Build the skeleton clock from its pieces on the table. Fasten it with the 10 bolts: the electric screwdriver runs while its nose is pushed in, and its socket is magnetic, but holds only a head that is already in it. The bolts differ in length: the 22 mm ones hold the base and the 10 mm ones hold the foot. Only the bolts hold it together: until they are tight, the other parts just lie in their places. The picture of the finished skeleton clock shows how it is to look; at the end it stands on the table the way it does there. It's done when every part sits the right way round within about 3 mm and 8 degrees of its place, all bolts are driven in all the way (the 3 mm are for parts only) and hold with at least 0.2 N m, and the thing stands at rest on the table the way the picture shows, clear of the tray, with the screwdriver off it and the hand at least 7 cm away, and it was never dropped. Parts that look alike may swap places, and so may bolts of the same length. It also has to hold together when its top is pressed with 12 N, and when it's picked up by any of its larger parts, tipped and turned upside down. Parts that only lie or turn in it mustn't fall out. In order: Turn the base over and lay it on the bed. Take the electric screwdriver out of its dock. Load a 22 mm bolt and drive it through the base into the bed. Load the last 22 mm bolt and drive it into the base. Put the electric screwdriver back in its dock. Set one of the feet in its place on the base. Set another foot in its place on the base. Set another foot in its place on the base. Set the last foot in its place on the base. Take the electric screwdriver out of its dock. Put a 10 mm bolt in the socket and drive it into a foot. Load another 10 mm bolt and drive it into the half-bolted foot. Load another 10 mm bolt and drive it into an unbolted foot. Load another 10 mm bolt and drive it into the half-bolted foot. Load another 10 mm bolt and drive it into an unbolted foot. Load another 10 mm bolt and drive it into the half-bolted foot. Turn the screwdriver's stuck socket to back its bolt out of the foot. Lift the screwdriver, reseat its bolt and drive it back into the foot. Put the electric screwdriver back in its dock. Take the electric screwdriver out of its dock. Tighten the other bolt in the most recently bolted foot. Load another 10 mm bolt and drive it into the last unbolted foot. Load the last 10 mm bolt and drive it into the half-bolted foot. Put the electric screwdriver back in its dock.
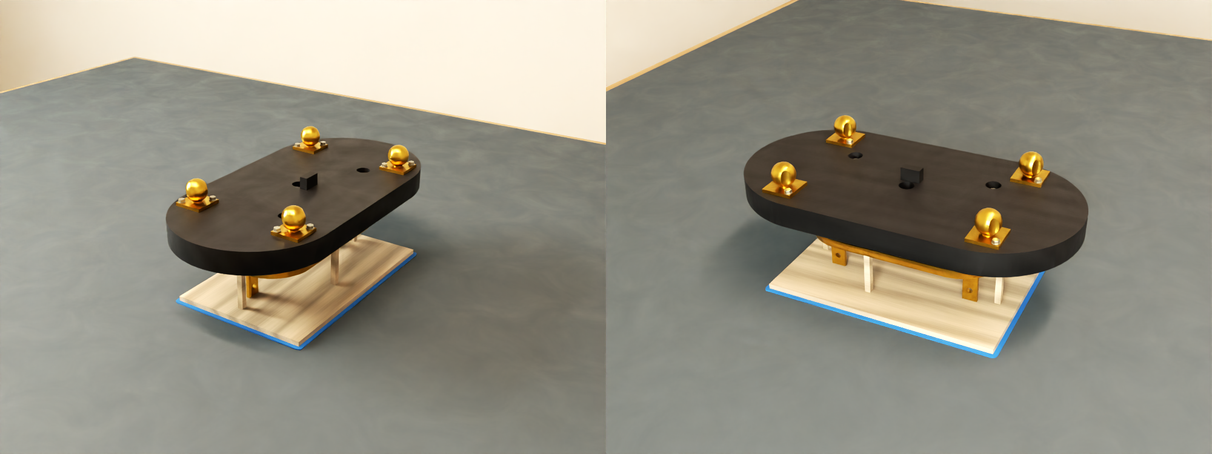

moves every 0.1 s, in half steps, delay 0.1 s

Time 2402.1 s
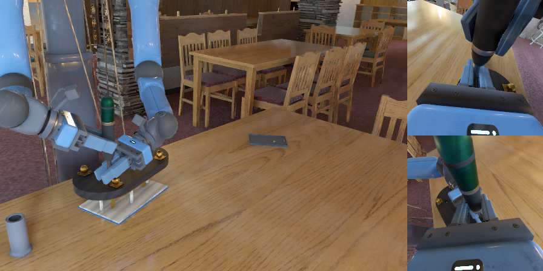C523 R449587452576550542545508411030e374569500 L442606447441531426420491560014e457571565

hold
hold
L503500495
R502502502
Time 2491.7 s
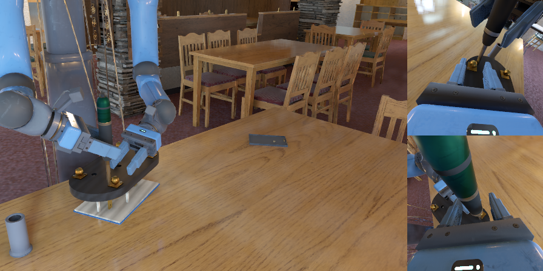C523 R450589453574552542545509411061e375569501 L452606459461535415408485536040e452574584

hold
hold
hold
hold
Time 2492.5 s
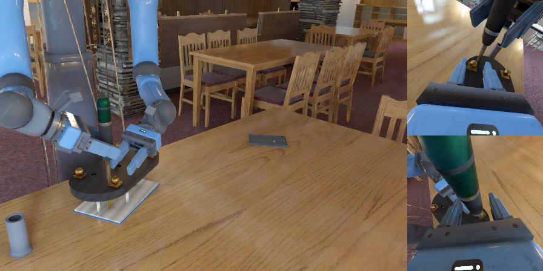C523 R450589453574552542545509411061e375569501 L452606459461535415408485536040e452574584

L491506483
L491506483500502500503
L492506485500502500495
L494506485
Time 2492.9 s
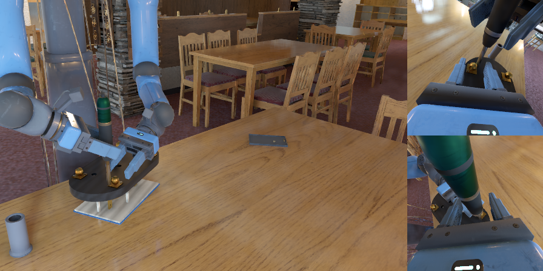C523 R450589453574552542545509411061e375569501 L450607456460535415408485537043e453574581

L494506487
L494504489
L495502491
L497500492
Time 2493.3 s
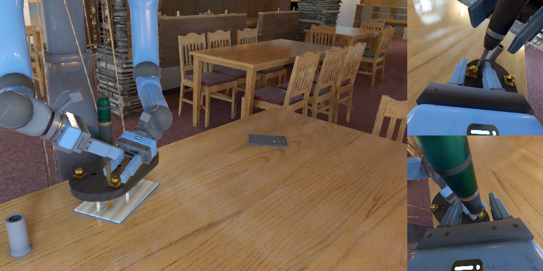C523 R450589453574552542545509411061e375569501 L449608453460535415408485537038e454574578

L497502494
L497504496
L497504496
L497502494
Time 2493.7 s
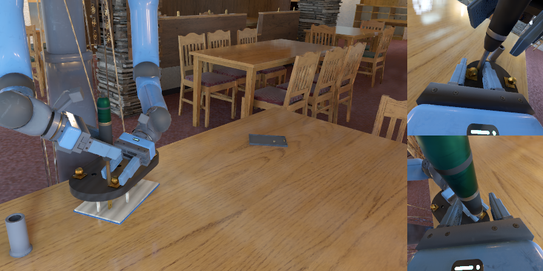C523 R450589453574552542545509411061e375569501 L448609451460535415408485537038e454573577

hold
L498500498
hold
L500500500
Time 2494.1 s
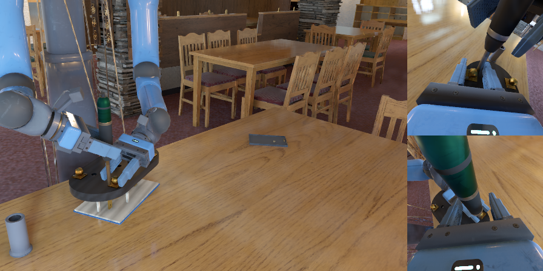C523 R450589453574552542545509411061e375569501 L448609450460535415408485537038e454573576

hold
hold
hold
hold
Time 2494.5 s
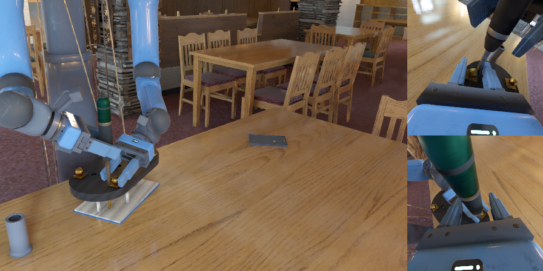C523 R450589453574552542545509411061e375569501 L448609450460535415408485537038e454573576

hold
hold
hold
hold
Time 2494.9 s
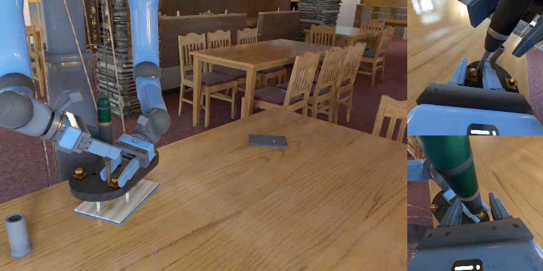C523 R450589453574552542545509411061e375569501 L448609450460535415408485537038e454573576

hold
hold
hold
hold
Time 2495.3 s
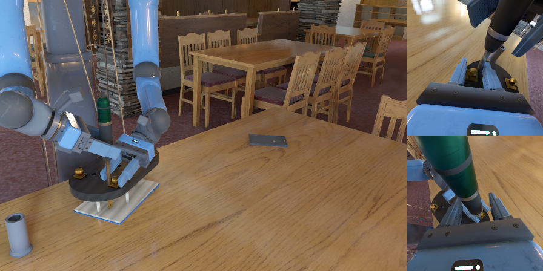C523 R450589453574552542545509411061e375569501 L448609450460535415408485537038e454573576

hold
hold
hold
hold
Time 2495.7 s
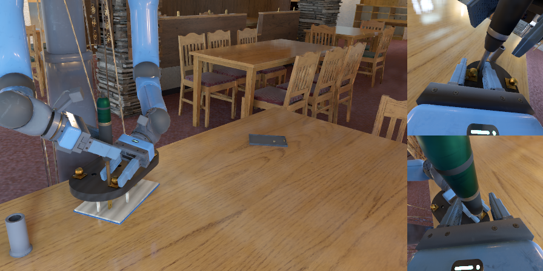C523 R450589453574552542545509411061e375569501 L448610450460535415408485537038e454573576

hold
hold
L500498500500500500492
hold
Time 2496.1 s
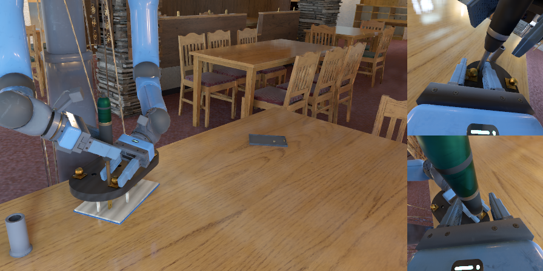C523 R450589453574552542545509411061e375569501 L448610450460535415408485537038e454573576

hold
hold
L500500500500500500469
hold
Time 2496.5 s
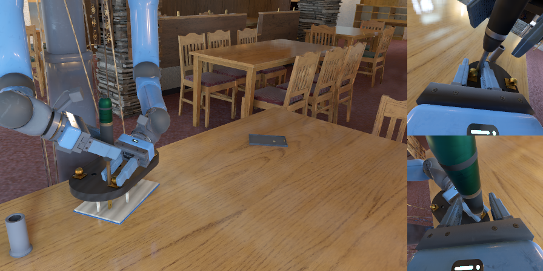C523 R450589453574552542545509411061e375569501 L448609450460535415408485537031e454573576

hold
hold
hold
hold
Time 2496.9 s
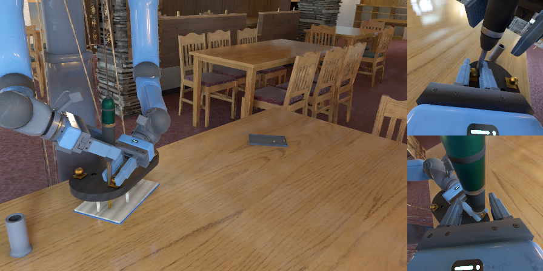C523 R450589453574552542545509411061e375569501 L447610450460536416408487538025e454573576

hold
hold
hold
hold
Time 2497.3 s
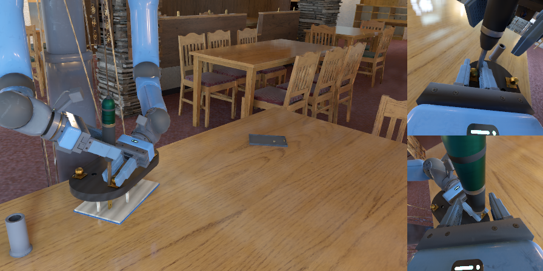C523 R450589453574552542545509411061e375569501 L448610450460536416408488538025e454573576

hold
hold
L502498500503496504500
hold
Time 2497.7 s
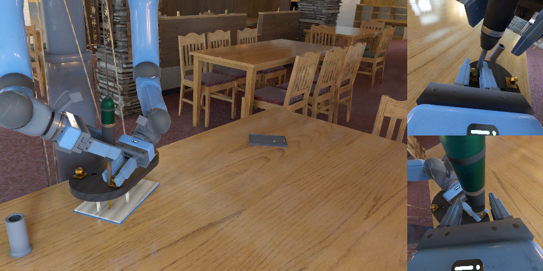C523 R450589453574552542545509411061e375569501 L447610450459536416409487539025e454573576

hold
hold
hold
hold
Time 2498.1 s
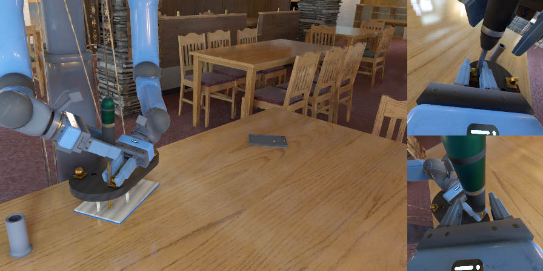C523 R450589453574552542545509411061e375569501 L447610450460536416409487538025e454573576

hold
hold
hold
hold
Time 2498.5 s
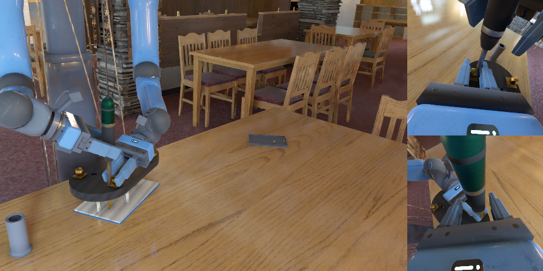C523 R450589453574552542545509411061e375569501 L448610450460536416408488538025e454573576

hold
hold
hold
hold
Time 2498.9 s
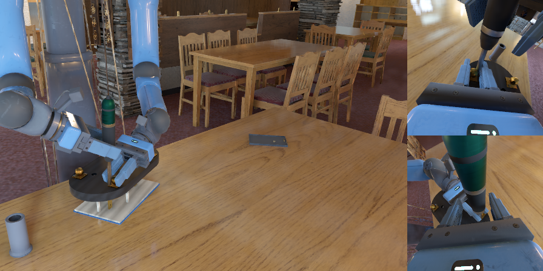C523 R450589453574552542545509411061e375569501 L447610450460536416408487538025e454573576

hold
hold
hold
hold
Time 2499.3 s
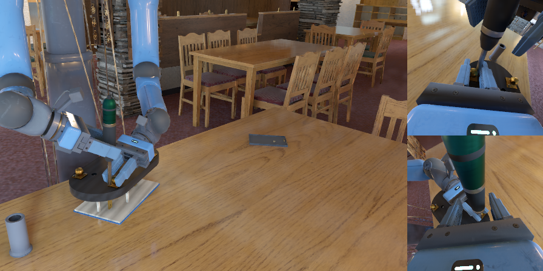C523 R450589453574552542545509411061e375569501 L448610450460536416408487538025e454573576

hold
hold
hold
hold
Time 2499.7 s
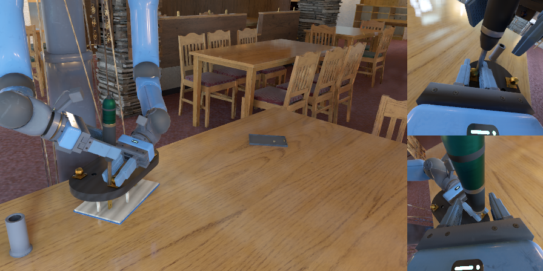C523 R450589453574552542545509411061e375569501 L447610450460536416408487538025e454573576

hold
hold
hold
hold
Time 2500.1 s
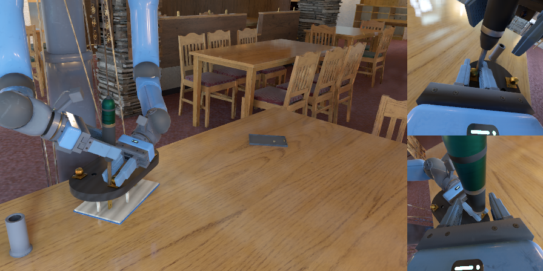C523 R450589453574552542545509411061e375569501 L448610450460536416409487538025e454573576

hold
hold
hold
hold
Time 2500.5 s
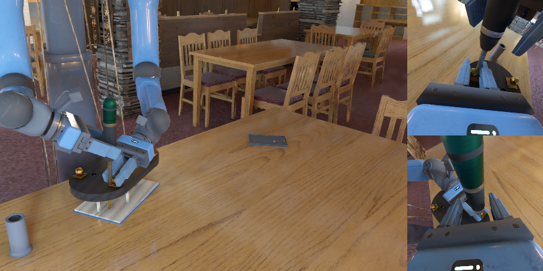C523 R450589453574552542545509411061e375569501 L448610450460536416408488538025e454573576

hold
hold
hold
L500496502
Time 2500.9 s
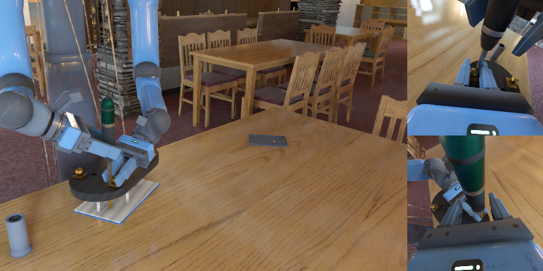C523 R450589453574552542545509411061e375569501 L448610450460536416408487538025e454573576

hold
hold
hold
hold
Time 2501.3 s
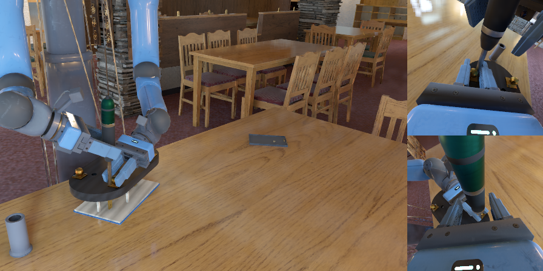C523 R450589453574552542545509411061e375569501 L447610450460536416408487538025e454573576

hold
hold
hold
hold
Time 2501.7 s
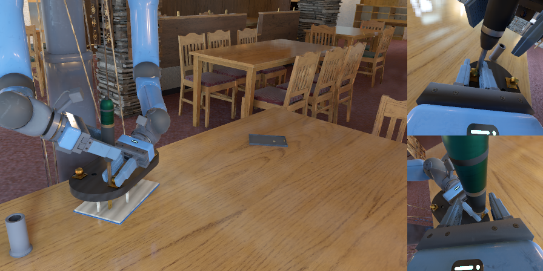C523 R450589453574552542545509411061e375569501 L447610450459536416409487539025e454573576

hold
hold
hold
hold
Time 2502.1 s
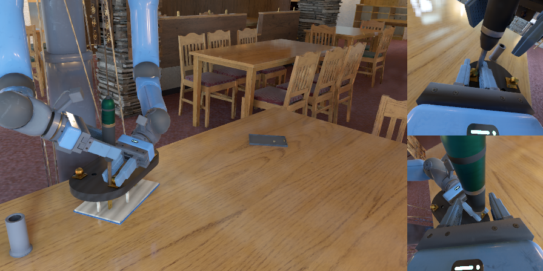C523 R450589453574552542545509411061e375569501 L448610450460536416408487538025e454573576

hold
hold
hold
hold
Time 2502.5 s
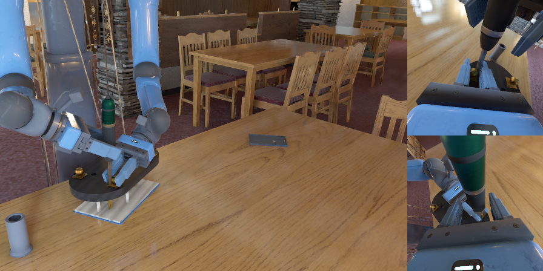C523 R450589453574552542545509411061e375569501 L448610450460536416409487538025e454573576

hold
hold
hold
hold
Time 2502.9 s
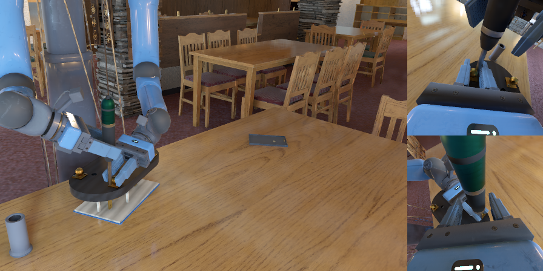C523 R450589453574552542545509411061e375569501 L448610450460536416408487538024e454573576

hold
hold
hold
hold
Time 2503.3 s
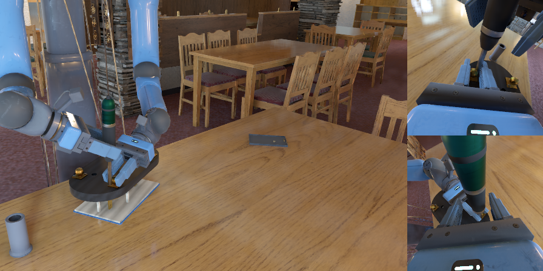C523 R450589453574552542545509411061e375569501 L448610450460536416408488538025e454573576

hold
hold
hold
hold
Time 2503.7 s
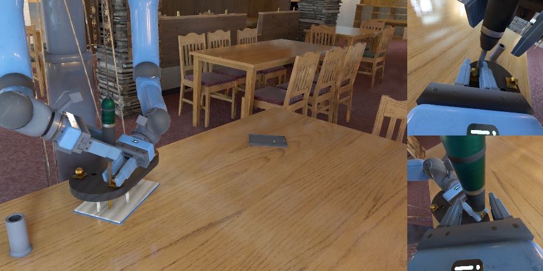C523 R450589453574552542545509411061e375569501 L448610450460536416408488538025e454573576

hold
hold
hold
hold
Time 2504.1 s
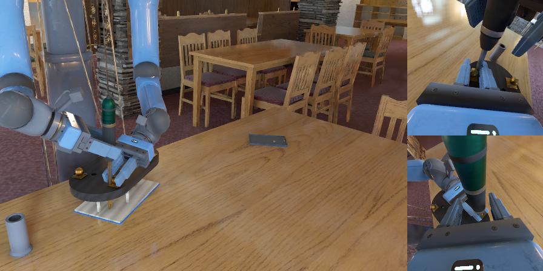C523 R450589453574552542545509411061e375569501 L448610450460536415408488538025e454573576

hold
hold
hold
hold
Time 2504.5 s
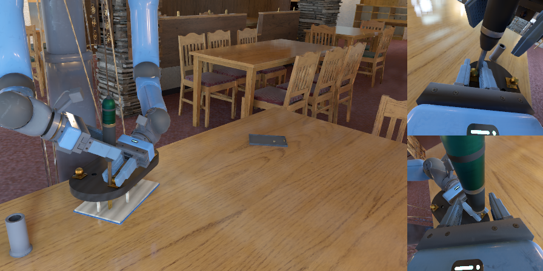C523 R450589453574552542545509411061e375569501 L448610450460536416408488538025e454573576

hold
hold
hold
L500498502
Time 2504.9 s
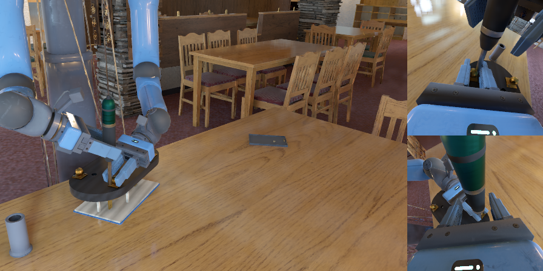C523 R450589453574552542545509411061e375569501 L448610450460536416408488538024e454573576

hold
hold
hold
hold
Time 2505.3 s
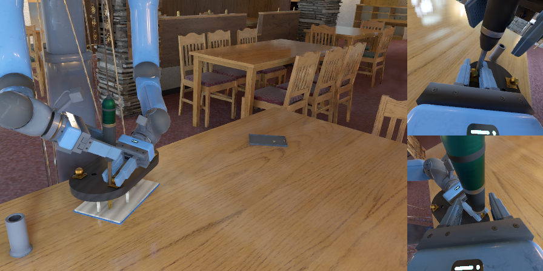C523 R450589453574552542545509411061e375569501 L448610450460536416408488538024e454573576

hold
hold
hold
hold
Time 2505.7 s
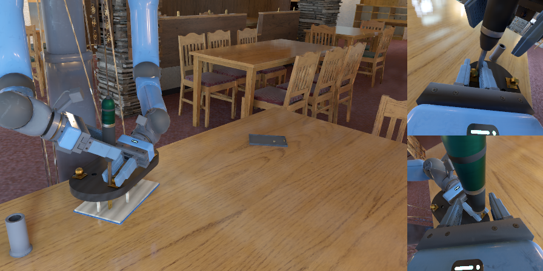C523 R450589453574552542545509411061e375569501 L448610450460536415408488538024e454573576

hold
hold
hold
hold
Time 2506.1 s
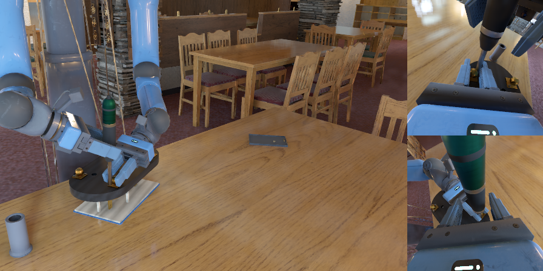C523 R450589453574552542545509411061e375569501 L448610450460536415408488538024e454573576

hold
hold
hold
hold
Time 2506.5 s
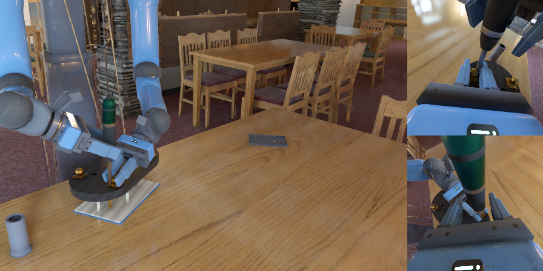C523 R450589453574552542545509411061e375569501 L448610450460536416408487538024e454573576

hold
hold
hold
hold
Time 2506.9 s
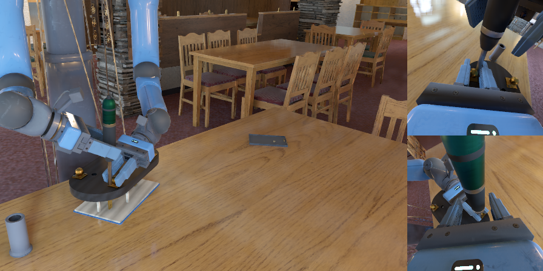C523 R450589453574552542545509411061e375569501 L448610450460536416409487538024e454573576

hold
hold
hold
hold
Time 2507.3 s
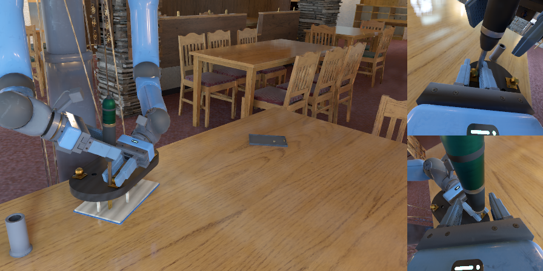C523 R450589453574552542545509411061e375569501 L448610450460536416409487538025e454573576

hold
hold
hold
hold
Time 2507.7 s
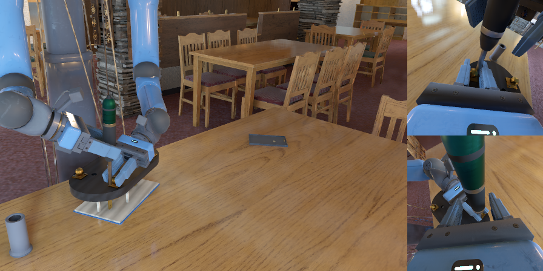C523 R450589453574552542545509411061e375569501 L448610450460536415408488538024e454573576

hold
hold
hold
hold
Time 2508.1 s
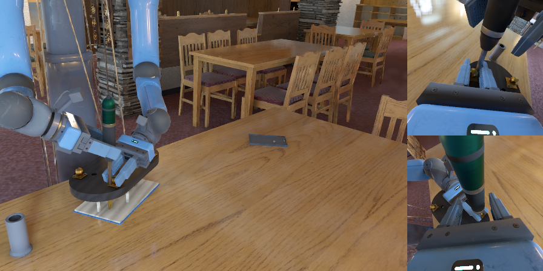C523 R450589453574552542545509411061e375569501 L448610450460536416408488538024e454573576

hold
hold
hold
hold
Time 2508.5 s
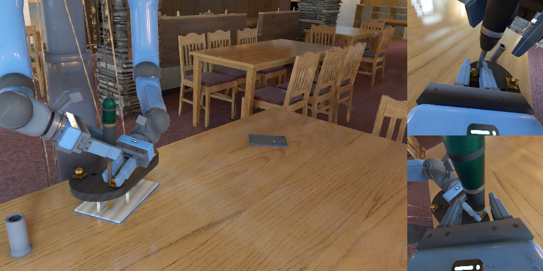C523 R450589453574552542545509411061e375569501 L448610450461536415408488537024e454573576

hold
hold
hold
hold
